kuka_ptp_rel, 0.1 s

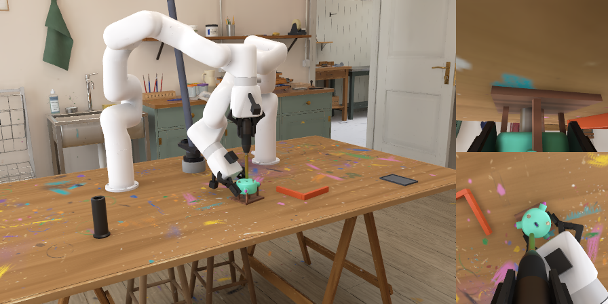R joints 38 5 6 109 -1 66 56, 418 14 239, 0 0 -100, -20 -98 0, 34. L joints 31 29 30 123 -78 63 -37, 422 -9 42, 65 32 -69, -44 90 0, 70. Camera 1656 -730 516, -85 46 -24, 48 88 -3

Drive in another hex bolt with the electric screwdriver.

R: PTP_REL {A1 -0.01, A2 -0.12, A3 0.03, A4 -0.73, A5 0.01, A6 0.85, A7 0.01}
R: GRIP(0.0)
L: GRIP(60.0)
